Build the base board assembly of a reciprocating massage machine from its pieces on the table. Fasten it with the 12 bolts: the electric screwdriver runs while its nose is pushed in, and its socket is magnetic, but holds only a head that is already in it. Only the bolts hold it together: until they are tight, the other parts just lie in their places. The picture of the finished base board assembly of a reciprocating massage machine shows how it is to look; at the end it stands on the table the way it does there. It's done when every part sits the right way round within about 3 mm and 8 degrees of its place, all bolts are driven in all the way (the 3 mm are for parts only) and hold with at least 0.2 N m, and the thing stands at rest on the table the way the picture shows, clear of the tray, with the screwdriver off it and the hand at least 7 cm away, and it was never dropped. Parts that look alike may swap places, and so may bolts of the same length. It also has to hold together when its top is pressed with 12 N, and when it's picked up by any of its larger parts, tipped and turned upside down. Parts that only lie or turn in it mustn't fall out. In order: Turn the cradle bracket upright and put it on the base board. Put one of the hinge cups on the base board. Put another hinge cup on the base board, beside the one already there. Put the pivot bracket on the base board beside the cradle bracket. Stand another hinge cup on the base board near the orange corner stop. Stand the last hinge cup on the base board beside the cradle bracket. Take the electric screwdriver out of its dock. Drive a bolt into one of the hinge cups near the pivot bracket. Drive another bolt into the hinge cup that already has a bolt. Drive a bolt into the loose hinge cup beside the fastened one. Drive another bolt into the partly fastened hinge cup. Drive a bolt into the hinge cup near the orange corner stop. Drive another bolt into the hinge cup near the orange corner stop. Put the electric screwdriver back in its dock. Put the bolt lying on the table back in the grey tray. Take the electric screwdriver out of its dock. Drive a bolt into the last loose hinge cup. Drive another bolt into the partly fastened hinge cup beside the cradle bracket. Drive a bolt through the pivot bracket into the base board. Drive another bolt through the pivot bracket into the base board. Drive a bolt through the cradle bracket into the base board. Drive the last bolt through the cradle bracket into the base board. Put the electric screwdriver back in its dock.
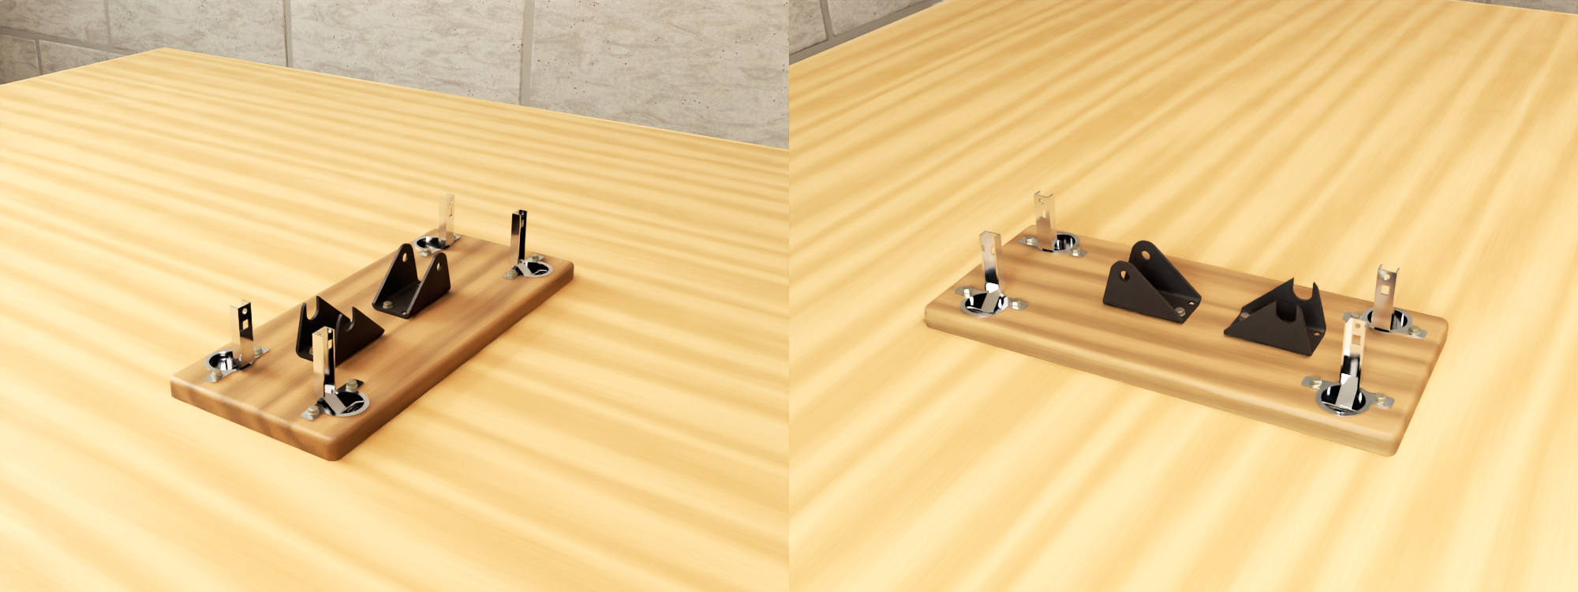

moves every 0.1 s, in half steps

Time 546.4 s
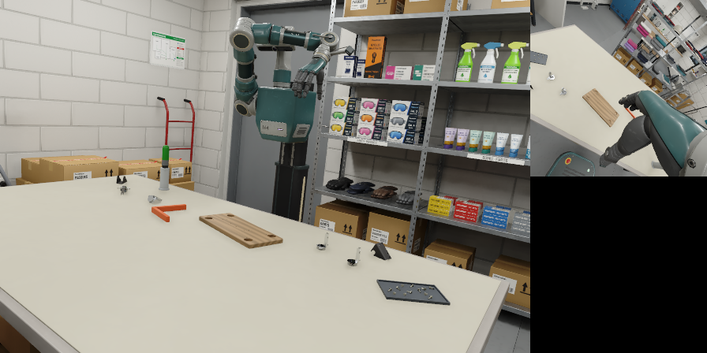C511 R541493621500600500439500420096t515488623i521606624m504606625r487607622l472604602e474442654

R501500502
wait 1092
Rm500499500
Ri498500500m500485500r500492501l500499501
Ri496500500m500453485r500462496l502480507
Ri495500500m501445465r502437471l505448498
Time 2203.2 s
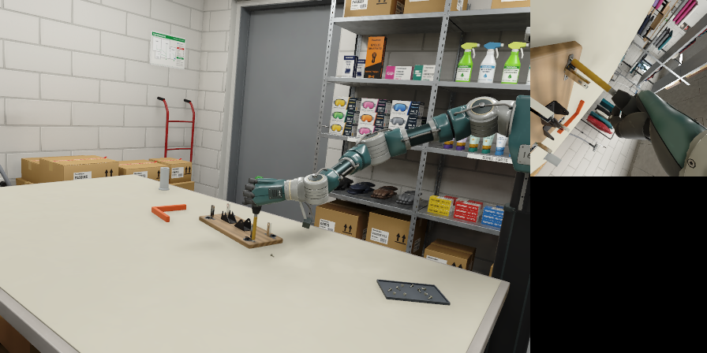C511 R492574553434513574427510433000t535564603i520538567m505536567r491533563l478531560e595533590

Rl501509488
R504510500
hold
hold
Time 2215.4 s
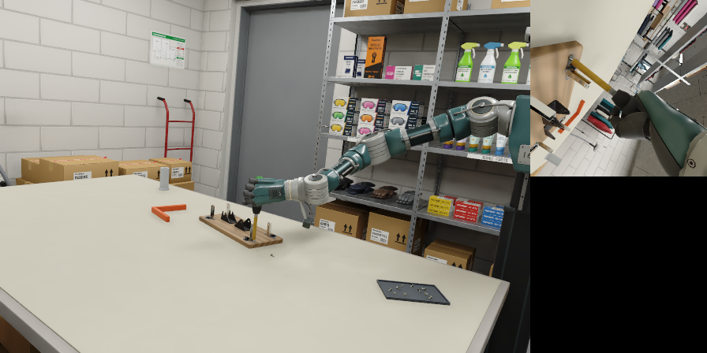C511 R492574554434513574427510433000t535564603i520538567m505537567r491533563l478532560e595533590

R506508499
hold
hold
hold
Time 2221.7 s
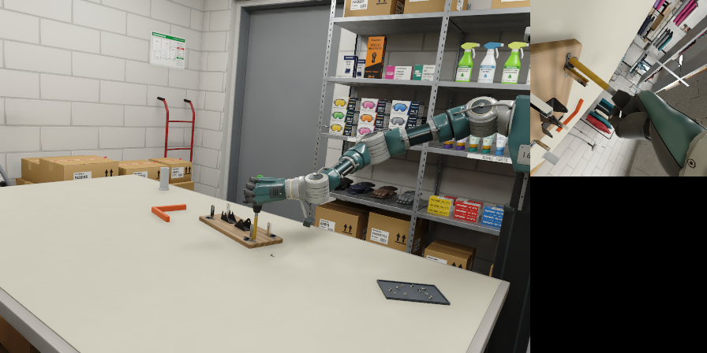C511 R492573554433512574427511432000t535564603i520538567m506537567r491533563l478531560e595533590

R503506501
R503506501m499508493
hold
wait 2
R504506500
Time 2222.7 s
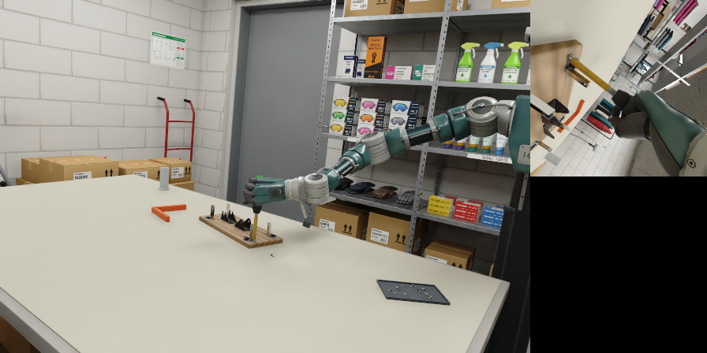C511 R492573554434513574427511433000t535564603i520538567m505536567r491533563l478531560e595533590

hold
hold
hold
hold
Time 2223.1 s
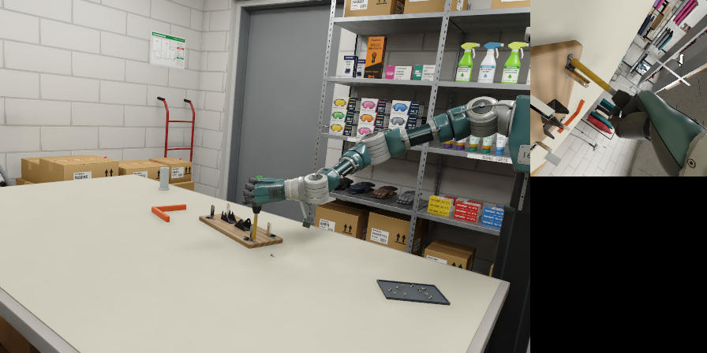C511 R492574554434513574427510433000t535564603i520538567m505536567r491533563l478531560e595533590

R504506500
hold
hold
hold
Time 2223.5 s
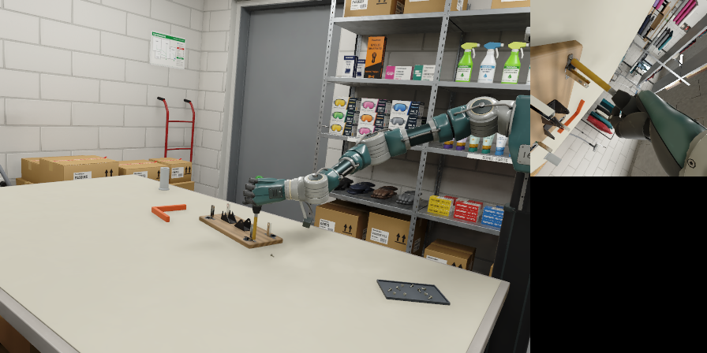C511 R492574554434513574427510432000t535564603i520538567m505536567r491533563l478531560e595533590

R504508500
hold
hold
hold
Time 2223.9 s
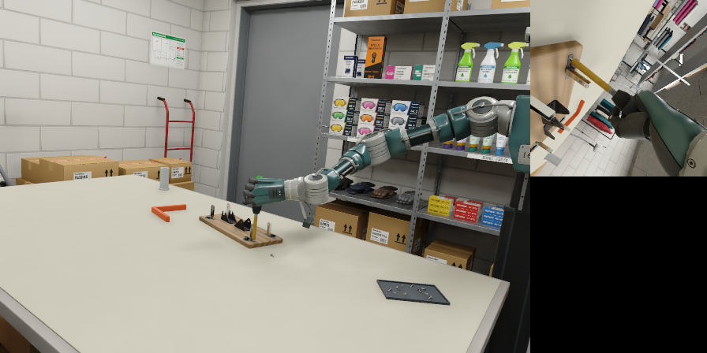C511 R492574554434513574427510432000t535564603i520538567m505536567r491533563l478531560e595533590

hold
R506508499l500509489
hold
hold
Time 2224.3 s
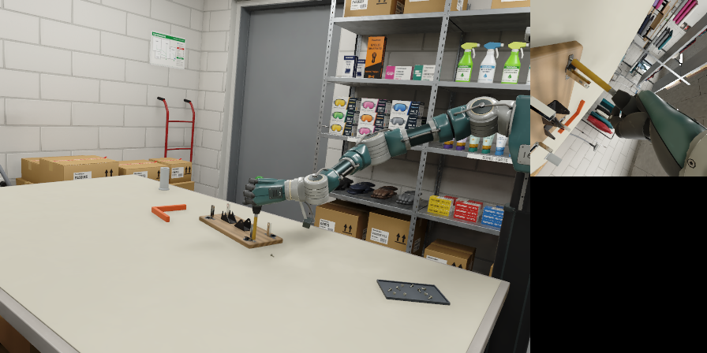C511 R492574554434513574427510433000t535564603i520538567m505537567r491533563l478532560e595533590

hold
R504508500
hold
hold
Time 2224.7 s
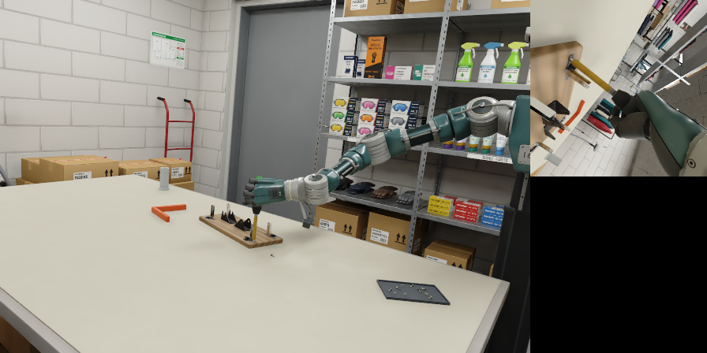C511 R492574554434513574427510433000t535564603i520538567m505537567r491533563l478532560e595533590

hold
hold
hold
hold
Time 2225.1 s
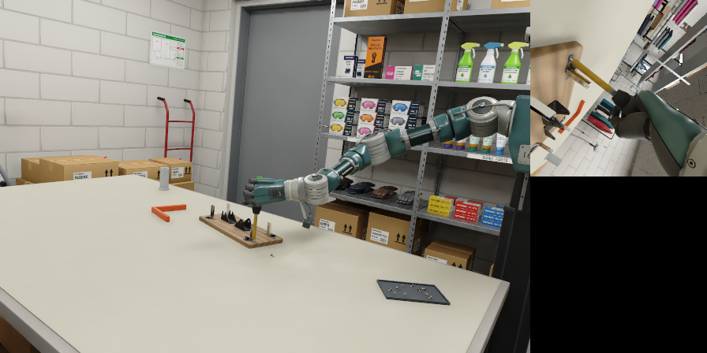C511 R492574554434513574427510433000t535564603i520538567m505537567r491533563l478532560e595533590

hold
hold
hold
Rl501509489
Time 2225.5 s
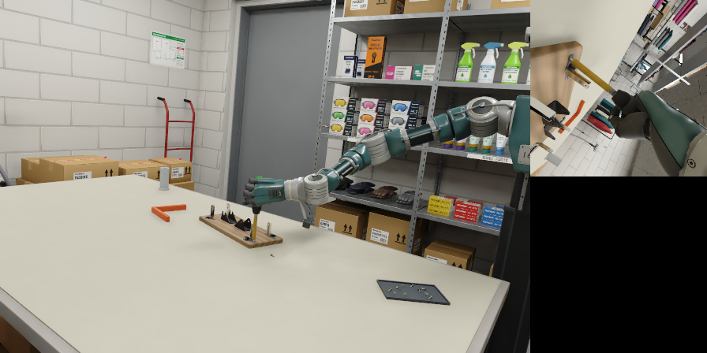C511 R492574554434513574427510433000t535564603i520538567m505537567r491533563l478532560e595533590

Rr500511491
hold
hold
hold
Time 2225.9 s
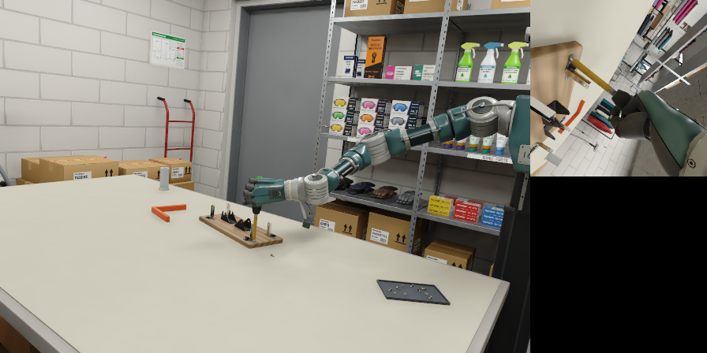C511 R492574554434513574427510433000t535564603i520538567m505537567r491533563l478532560e595533590

hold
Rm501508493r499510491
Ri500508489
Rr498510491l500508489
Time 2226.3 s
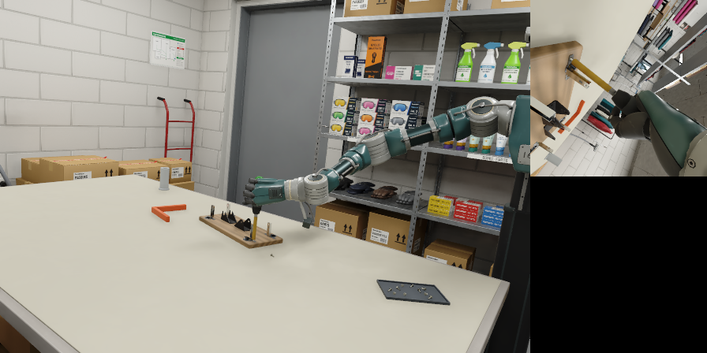C511 R492574554434513574427510433000t535564603i520538567m506537567r491533563l478532560e595533590

Rm500508493
hold
hold
hold
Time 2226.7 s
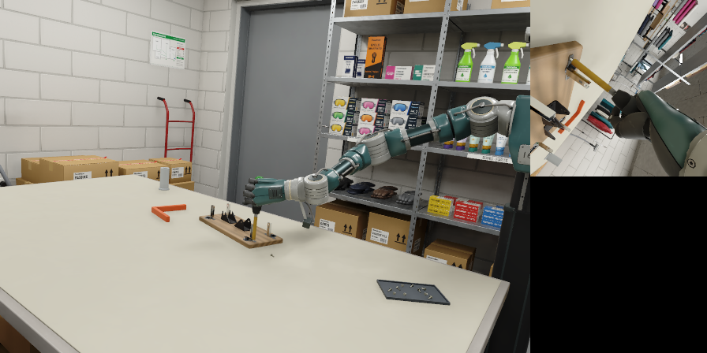C511 R492574554434513574427510433000t535564603i520538567m506537567r491533563l478532560e595533590

Rm499508493
hold
hold
hold
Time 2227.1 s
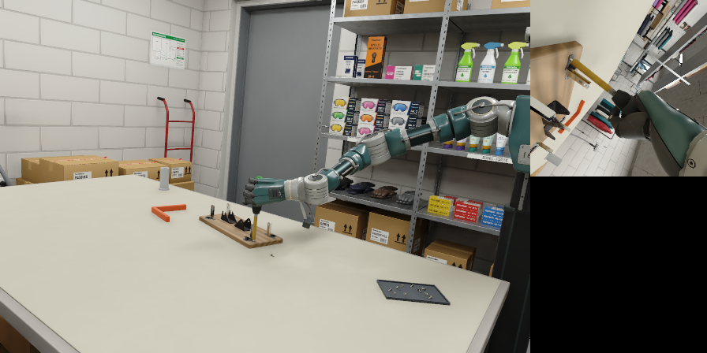C511 R492574554434513574427510433000t535564603i520538567m505537567r490533563l478532560e595533590

hold
hold
Rm500508493
Ri501508488
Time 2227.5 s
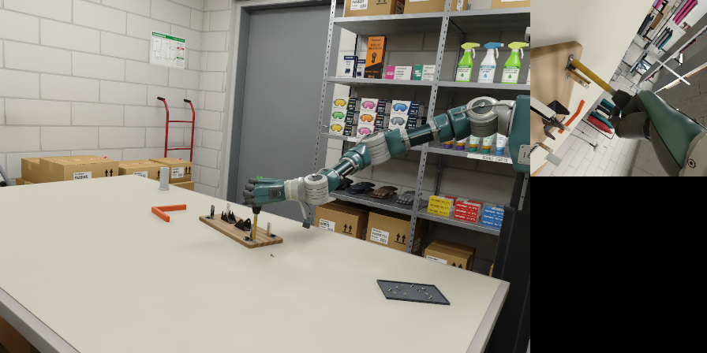C511 R492574554434513574427510433000t535564603i520538567m505536567r490533563l478532560e595533590

hold
R504506500
R506502499
R506498499
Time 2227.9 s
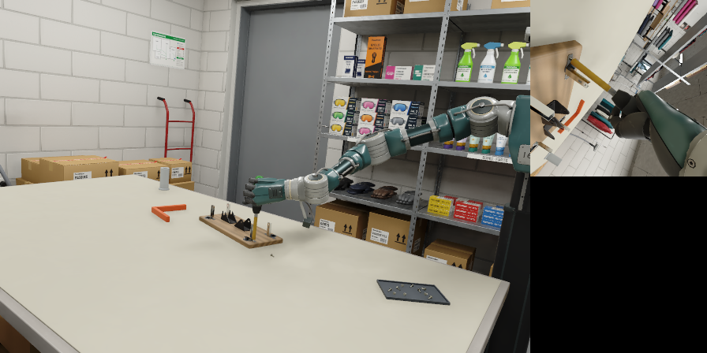C511 R492574554434513574427510433000t535564603i520538567m505536567r491533563l478532560e595533590

R504496500
R504492500
R504490500
R504488500l500508489
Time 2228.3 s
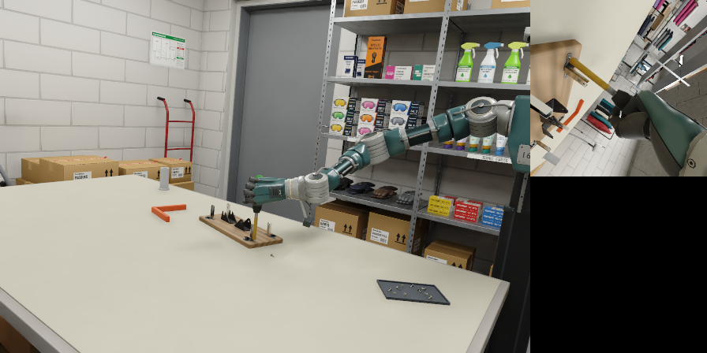C511 R492573554434512574427511432000t535564603i520538567m505536567r491533563l478532560e595533591

R504488500i501509489r500511492
R504492498
hold
Rm500508493
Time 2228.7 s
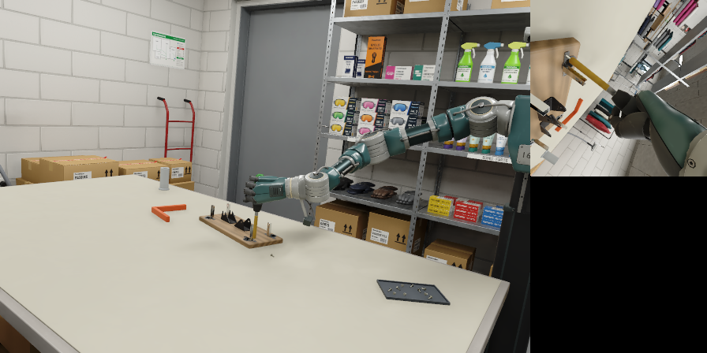C511 R492572553433511574427511433000t535564603i520538567m505536567r491533563l478532560e595532591

R504496498
Rr499511491
hold
hold
Rr498510491
hold
hold
hold
hold
hold
hold
hold
hold
Ri500509489
Rl500508488
Rr499511492
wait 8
Ri501509490
hold
hold
R503496503
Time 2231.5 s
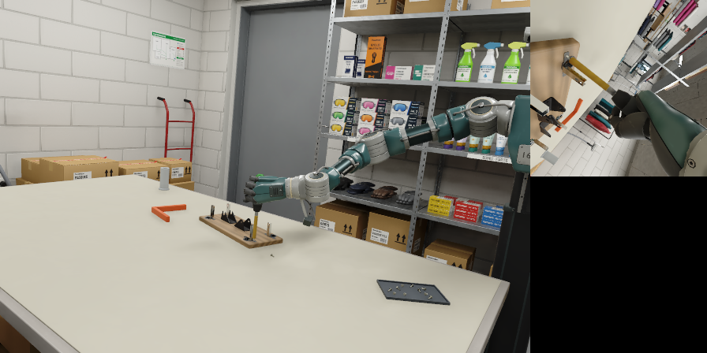C511 R492572553433511574427511432000t535564603i520538567m506536567r491533563l478531560e595532591

Rr499510491l501509488
R504496505
R503498503
R503500503
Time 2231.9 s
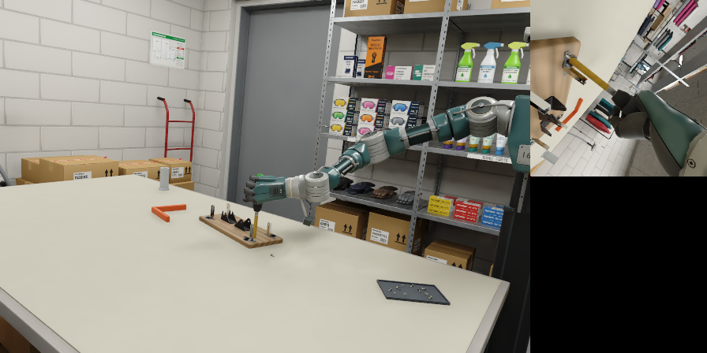C511 R492572554433511574427511432000t535564603i520538567m506536567r491533563l478532560e595532591

R503502503
R503502503
R503506501i501509489
R503508501l500508489
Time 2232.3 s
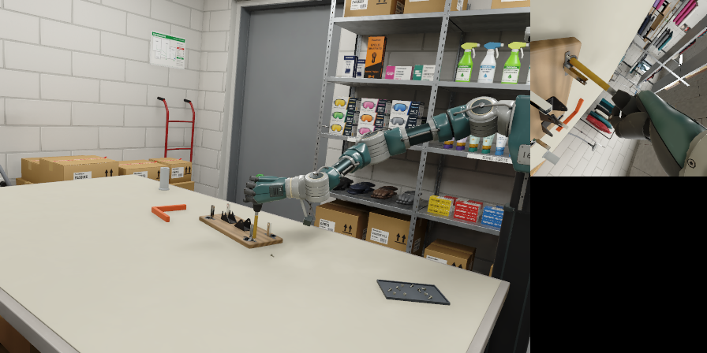C511 R492572554434512574427511432000t535564603i520538567m506536567r491533563l478532560e595532591

R504510500
R504510500
hold
R504508500
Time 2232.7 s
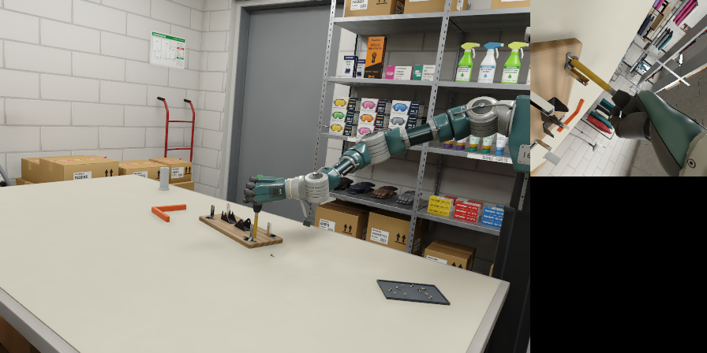C511 R492573554434513574427511432000t535564603i520538567m506536567r491533563l478532560e595532591

hold
hold
hold
R504508498
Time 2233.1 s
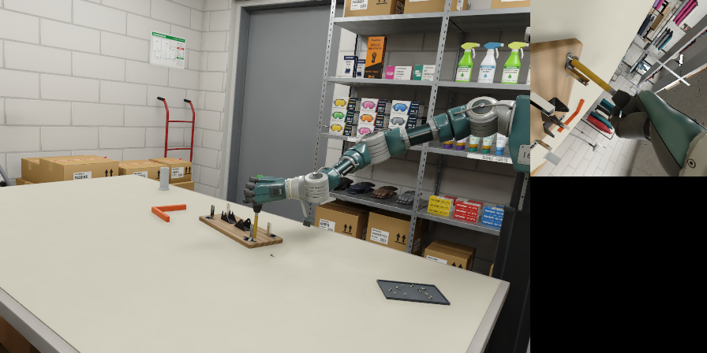C511 R492573554434513574427511432000t535564603i520538567m506536567r491533563l478532560e595533591

hold
R504508500
hold
hold
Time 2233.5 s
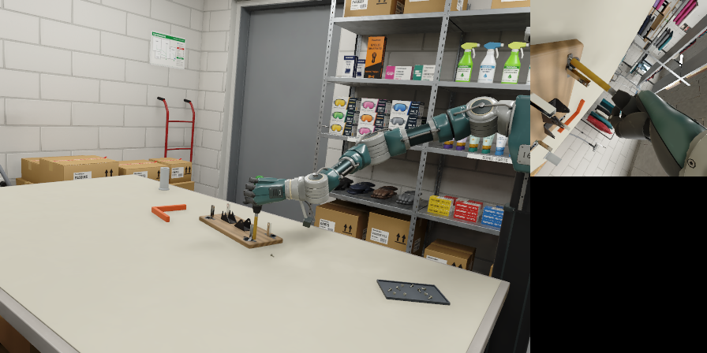C511 R492573554434513574427511432000t535564603i520538567m506536567r491533563l478532560e595533591

hold
R504506500
hold
R504506500
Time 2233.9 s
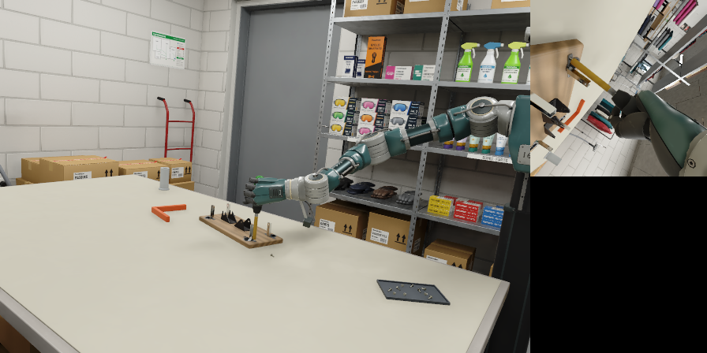C511 R492573554434513574427511432000t535564603i520538567m506536567r491533563l478532560e595533591

hold
R504508500
hold
hold
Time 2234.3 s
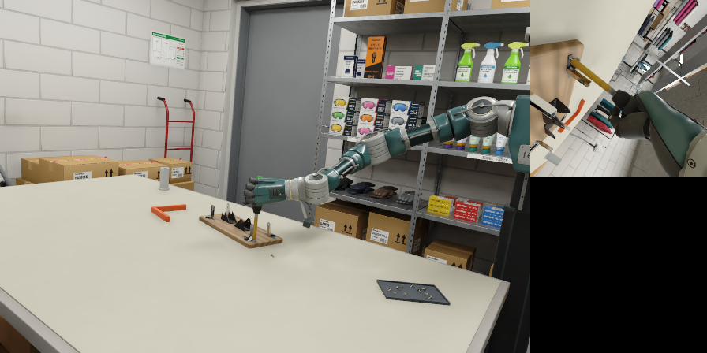C511 R492574554434513574427510432000t535564603i520538567m506536567r491533563l478532560e595533591

hold
hold
hold
R504508500
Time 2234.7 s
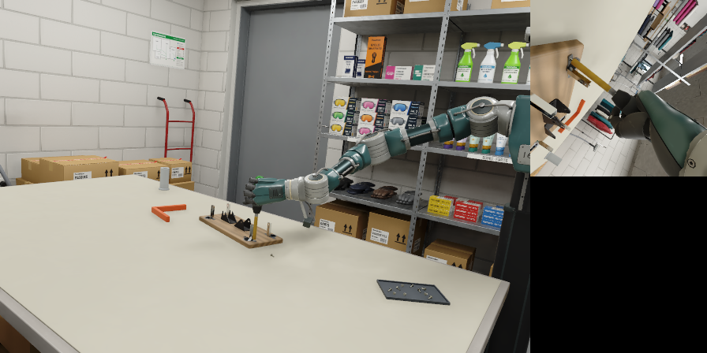C511 R492574554434513574427510432000t535564603i520538567m506536567r491533563l478532560e595533591

hold
hold
hold
hold
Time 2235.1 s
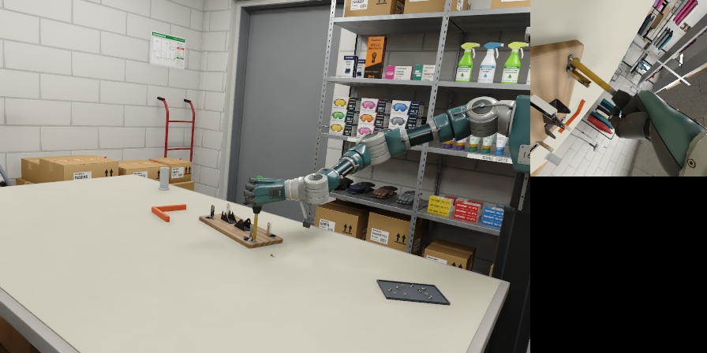C511 R492574554434513574427510432000t535564603i520538567m506536567r491533563l478532560e595533591

hold
Rm499508494
hold
hold
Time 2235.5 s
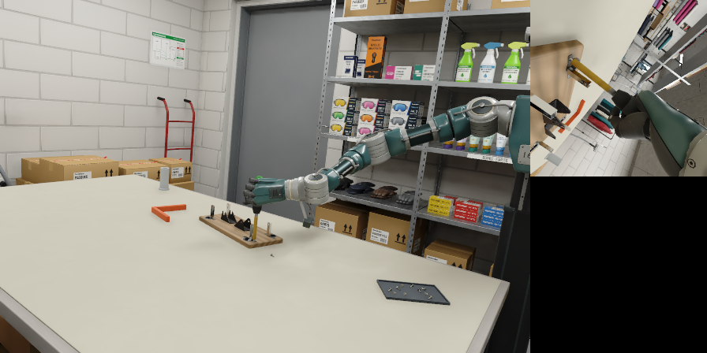C511 R492574554434513574427510432000t535564603i520538567m505537568r491533563l478532560e595533591

R504508500
Rm500508493
hold
hold
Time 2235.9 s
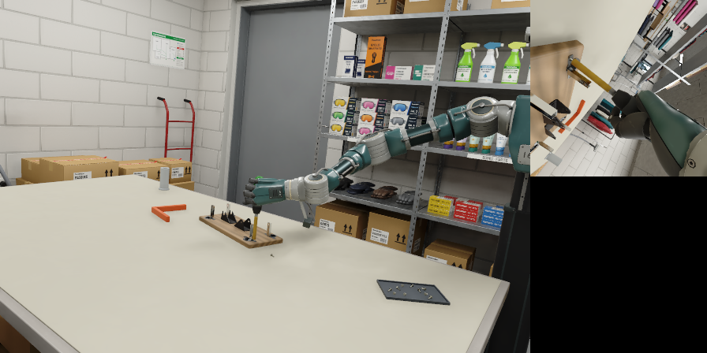C511 R492574554434514574427510432000t535564603i520538567m505537567r491533563l478532560e595533590

hold
hold
hold
hold
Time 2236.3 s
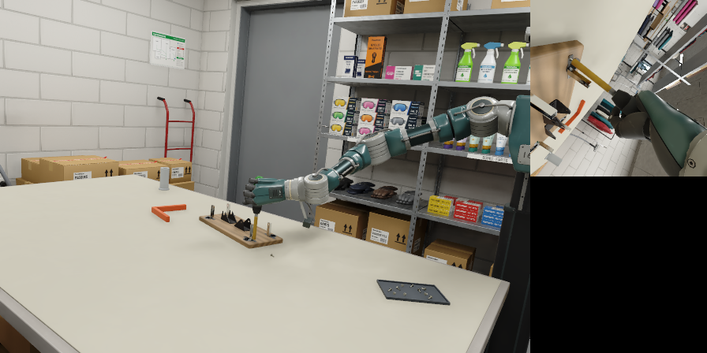C511 R492574554434514574427510432000t535564603i520538567m505537567r491533563l478532560e595533590

Rm500508493
hold
hold
hold
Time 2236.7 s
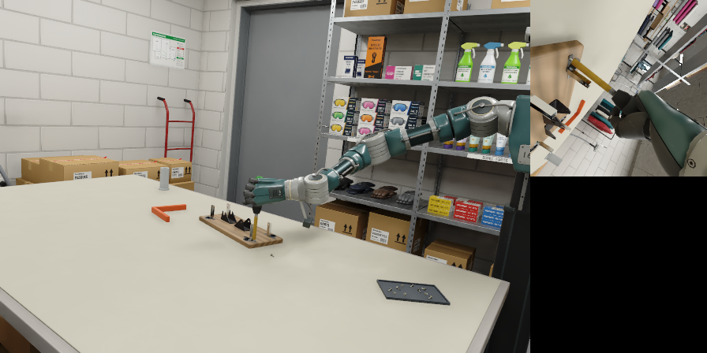C511 R492574554434514574427510432000t535564603i520538567m505537567r491533563l478532560e595533590

Rl500508489
hold
hold
Ri500508488
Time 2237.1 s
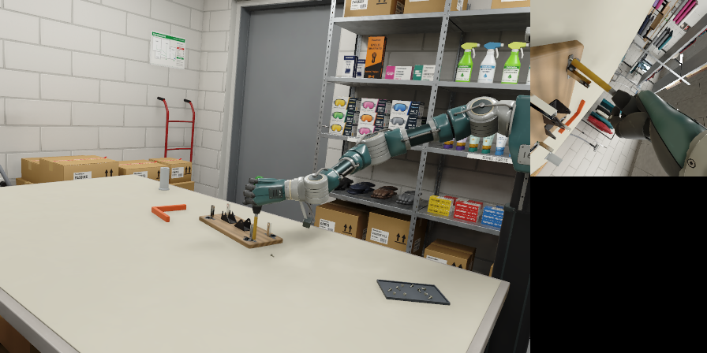C511 R492574554434514574427510432000t535564603i520538567m505537567r491533563l478531560e595533590

hold
hold
hold
hold
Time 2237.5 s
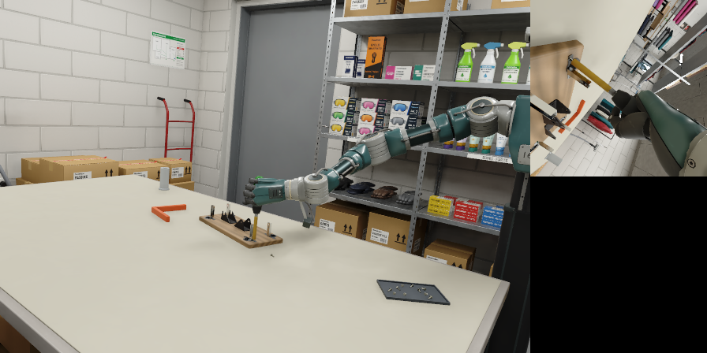C511 R492574554434514574427510432000t535564603i520538567m505536567r491533563l478531560e595533590

hold
hold
hold
hold
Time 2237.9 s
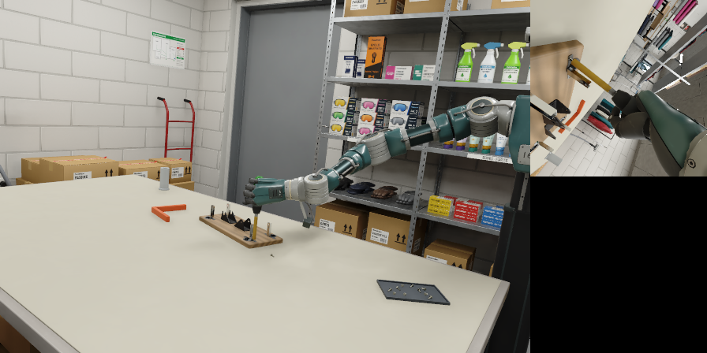C511 R492574554434513574427510432000t535564603i520538567m505536567r491533563l478531560e595533590

Rm501508493
hold
Ri501509489
Rm500508493
